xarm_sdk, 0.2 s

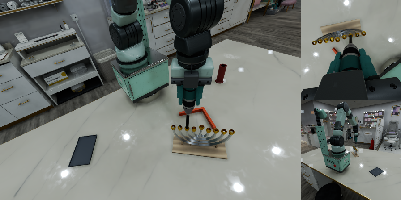R 424 -38 1039, 0 0 -100, -68 -73 0, 37. Camera 637 -253 1330, -67 29 -68, 51 84 -15
arm.set_servo_cartesian([423.6, -38.2, 1038.9, 179.9, 0.0, -43.1])
arm.set_gripper_position(337)

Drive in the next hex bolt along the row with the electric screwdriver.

arm.set_servo_cartesian([422.8, -37.7, 1035.9, 179.8, -0.1, -43.2])
arm.set_gripper_position(189)
